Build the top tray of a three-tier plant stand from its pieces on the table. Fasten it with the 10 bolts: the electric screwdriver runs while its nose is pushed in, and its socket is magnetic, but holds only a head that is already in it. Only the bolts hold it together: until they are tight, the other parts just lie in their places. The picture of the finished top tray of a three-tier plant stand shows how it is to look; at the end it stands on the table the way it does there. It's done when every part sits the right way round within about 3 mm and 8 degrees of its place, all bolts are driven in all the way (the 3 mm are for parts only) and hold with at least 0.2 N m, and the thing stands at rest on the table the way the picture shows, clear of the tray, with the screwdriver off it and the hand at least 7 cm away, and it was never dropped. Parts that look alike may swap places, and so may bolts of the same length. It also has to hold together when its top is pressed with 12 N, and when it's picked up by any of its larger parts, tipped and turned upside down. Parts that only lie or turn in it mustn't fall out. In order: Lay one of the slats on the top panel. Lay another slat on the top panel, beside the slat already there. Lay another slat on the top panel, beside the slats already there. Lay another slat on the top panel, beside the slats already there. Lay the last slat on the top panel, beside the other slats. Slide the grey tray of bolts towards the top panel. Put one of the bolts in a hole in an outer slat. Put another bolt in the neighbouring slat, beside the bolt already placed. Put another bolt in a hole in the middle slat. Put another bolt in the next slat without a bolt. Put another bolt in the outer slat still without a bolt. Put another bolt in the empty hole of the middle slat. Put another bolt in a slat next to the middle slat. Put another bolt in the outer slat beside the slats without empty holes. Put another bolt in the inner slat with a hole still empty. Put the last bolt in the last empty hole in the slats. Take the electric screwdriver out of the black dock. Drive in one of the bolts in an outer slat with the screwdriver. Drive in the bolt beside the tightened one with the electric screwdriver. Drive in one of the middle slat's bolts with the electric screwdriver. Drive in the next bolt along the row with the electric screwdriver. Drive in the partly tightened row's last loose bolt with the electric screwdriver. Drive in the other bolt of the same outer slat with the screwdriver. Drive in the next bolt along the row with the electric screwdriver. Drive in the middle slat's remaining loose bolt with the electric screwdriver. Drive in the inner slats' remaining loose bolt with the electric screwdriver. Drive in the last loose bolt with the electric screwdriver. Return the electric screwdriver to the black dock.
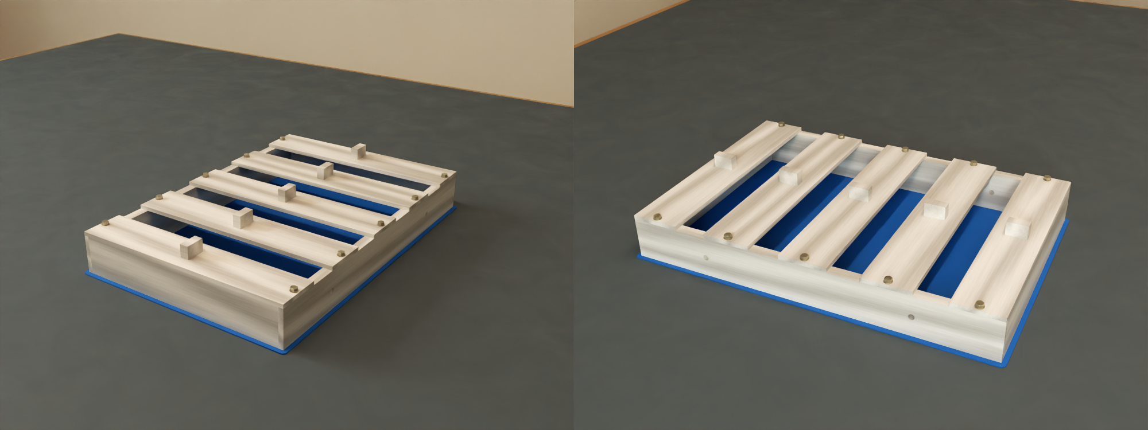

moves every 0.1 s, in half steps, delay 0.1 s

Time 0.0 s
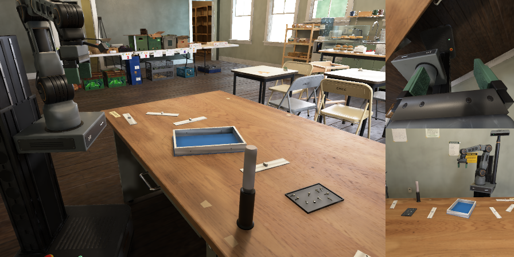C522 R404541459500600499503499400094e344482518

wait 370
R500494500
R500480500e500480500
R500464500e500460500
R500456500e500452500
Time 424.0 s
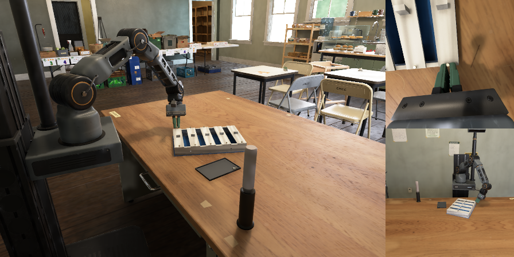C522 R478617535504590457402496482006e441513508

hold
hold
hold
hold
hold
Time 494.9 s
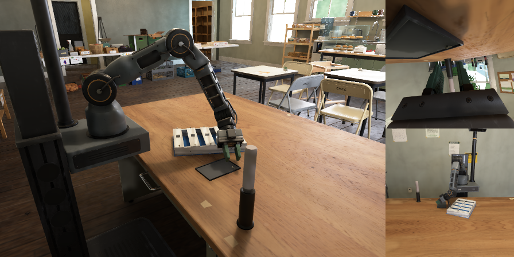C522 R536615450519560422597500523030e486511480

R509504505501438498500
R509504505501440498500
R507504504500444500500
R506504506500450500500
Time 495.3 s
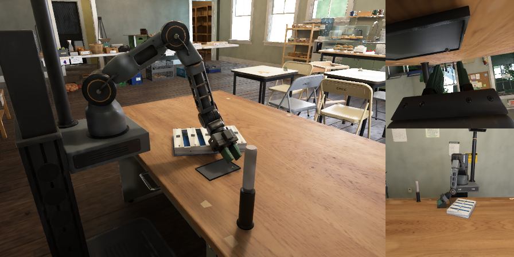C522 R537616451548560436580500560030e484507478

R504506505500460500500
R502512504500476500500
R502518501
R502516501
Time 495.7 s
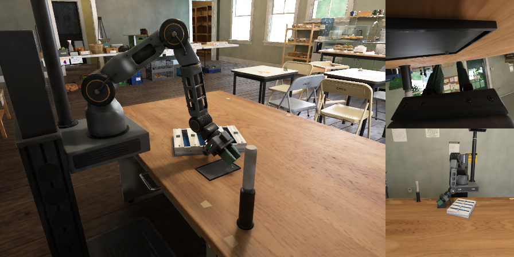C522 R538618452564560453559500581030e484506473

hold
hold
hold
hold
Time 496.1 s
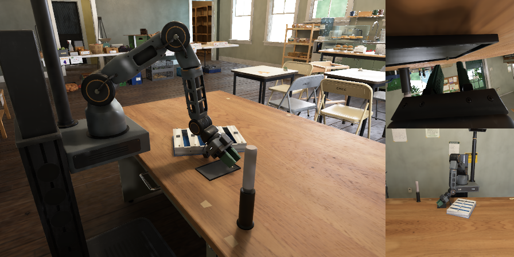C522 R538620452565560453559500581030e485508473

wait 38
R500500500500500500483
hold
hold
hold
hold
R501504498
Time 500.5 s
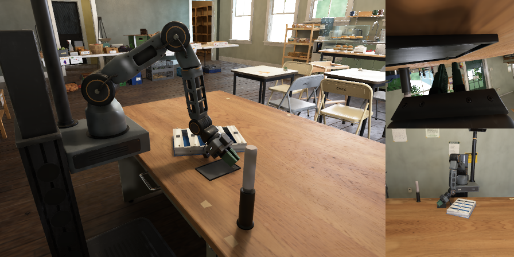C522 R538620452565560453559500581013e485508473

R501510498
R500512500
R498512499500502500500
R500510500
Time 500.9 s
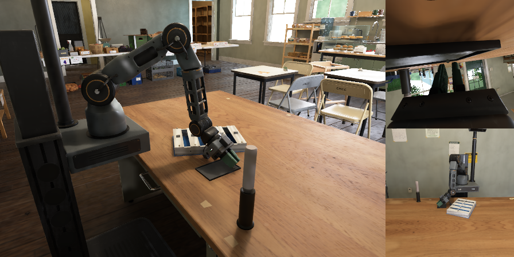C522 R538621452565560453559500581013e486509473

R500506500
R500502500
R500502500
R500502500500500500487
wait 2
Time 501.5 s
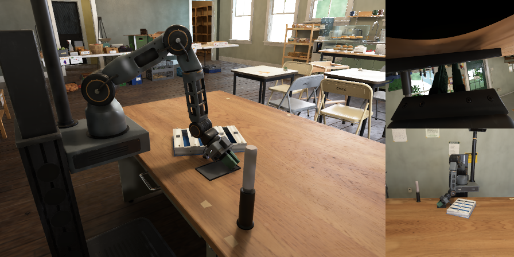C522 R538623452564560452560500580013e487510474

hold
hold
hold
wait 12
R502490501502504497500
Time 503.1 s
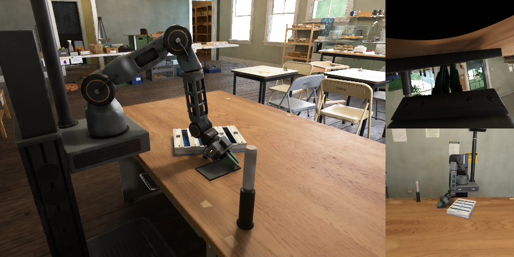C522 R538623452564560452560500580006e487510474

R501472503506508494500
R503456520514518483500
R507452541524530470500
R510458556530538464500
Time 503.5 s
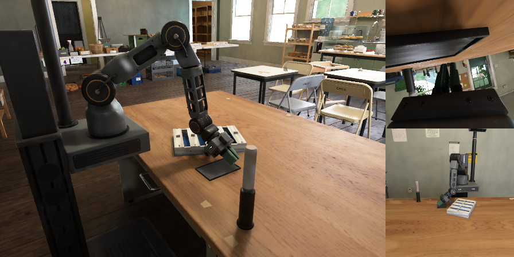C522 R538616455565558451567488573006e483505477

R509466560532540463500
R505474560533540461500
R503478559533538461500
R502480557532538463500
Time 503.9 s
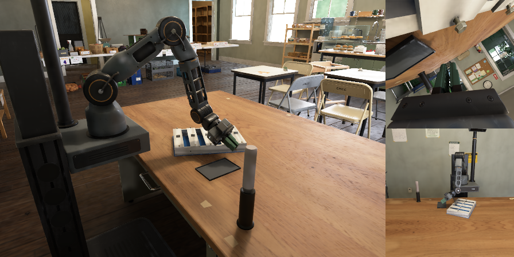C522 R540609468565552444576452544006e479504487

R505480556534538464500
R505486556535538462500
R504494553535540462500
R504496550534540464500
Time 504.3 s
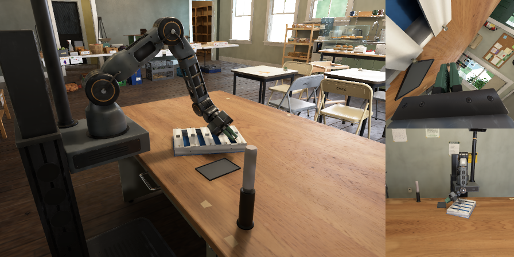C522 R541606479562550440568428511006e477504493

R504494550535538467500
R503492548535540467500
R504494546536540465500
R504496546535540467500
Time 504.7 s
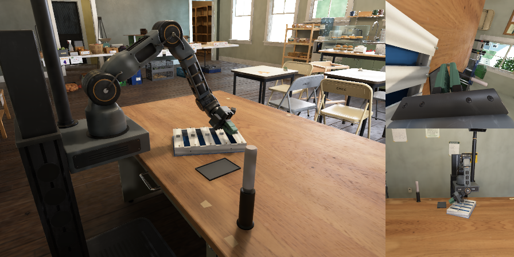C522 R542604491555551434540414467006e475508501

R504494546535542467500
R503496548535542467500
R503500548534542469500
R505502549536544470500
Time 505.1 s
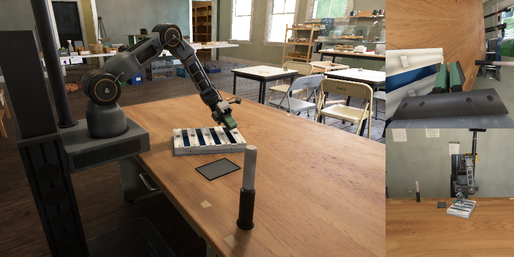C522 R542603500548555432508420441006e475510504

R505502549535544471500
R503502548535544471500
R500502548534546473500
R501502551534546473500
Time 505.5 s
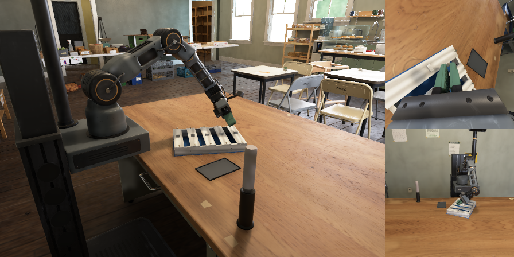C522 R543603511539563433469440426006e475514508

R503502552534548476500
R503504555534548476500
R505506556533548478500
R503512559534550480500
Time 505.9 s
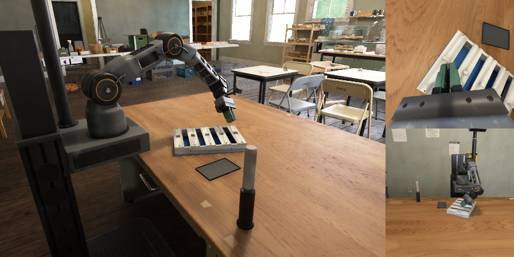C522 R544604522528574438433469432006e475518510

R501514563536550481500
R501520563532550484500
R503526559531548485500
R502534545526538491500
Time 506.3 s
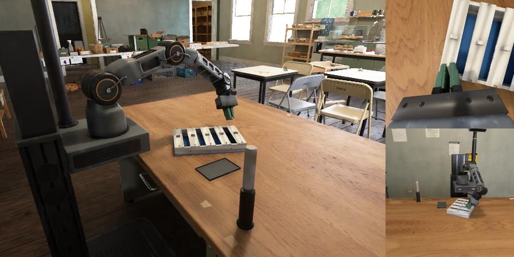C522 R544608537516586451407496463006e477529514

R501534526515522497500
R501528510505510498500
R501520503
R500512500501500498500
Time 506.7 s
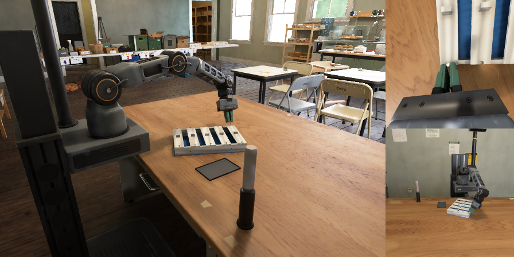C522 R544614542512590458403502477006e478535514

hold
hold
hold
hold
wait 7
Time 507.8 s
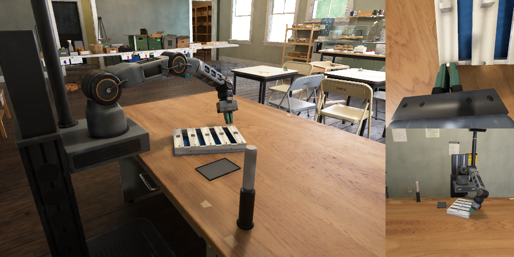C522 R544615542512590458403503477006e479536515

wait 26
R500502500
R500504500
R502504501
R502504501
R502504501
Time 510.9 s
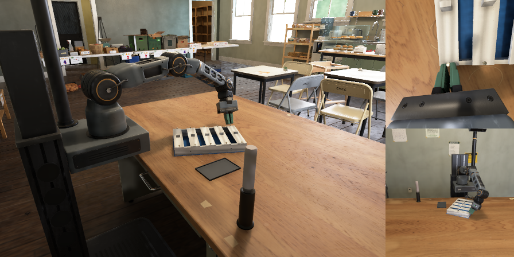C522 R545616543512590458403503477006e479537515

hold
hold
R500500500
R499502502
R497502501
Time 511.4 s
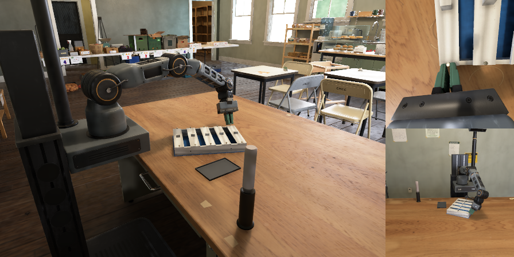C522 R545617543512590458403503477006e479538515

R498500499
hold
hold
R501500498
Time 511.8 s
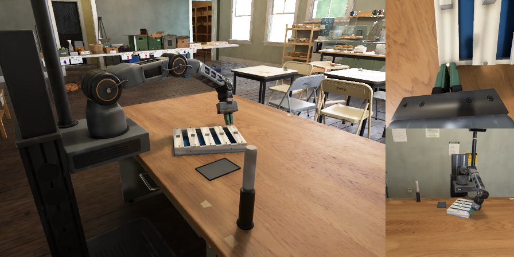C522 R544617543512590458403503477006e479537515

R501502498
R500502500
hold
hold
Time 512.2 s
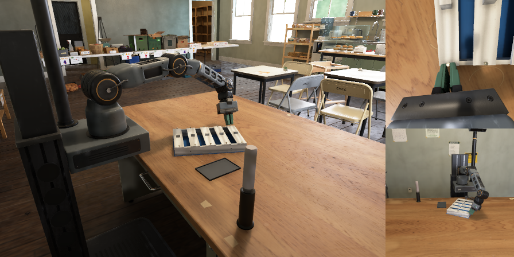C522 R545617543512590458403503477006e479538515

hold
hold
hold
hold
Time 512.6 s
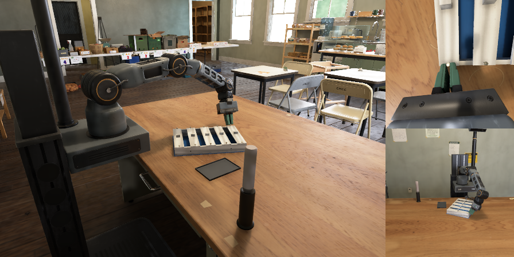C522 R545617543512590458403503477006e479538515

hold
hold
hold
hold
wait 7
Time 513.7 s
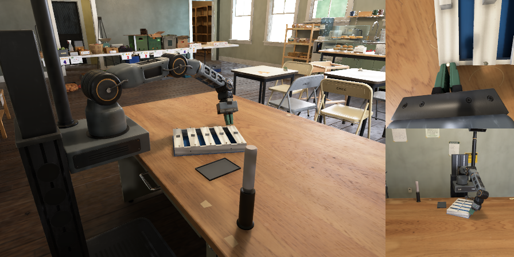C522 R545617543512590458403503477006e479538515

hold
hold
hold
hold
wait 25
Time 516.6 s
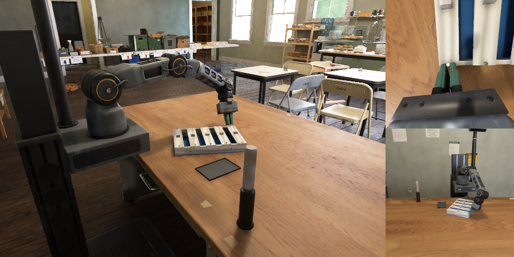C522 R545617543512590458403503477006e479538515

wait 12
R500502500
R500504500
R500504500
R500502500500500500514
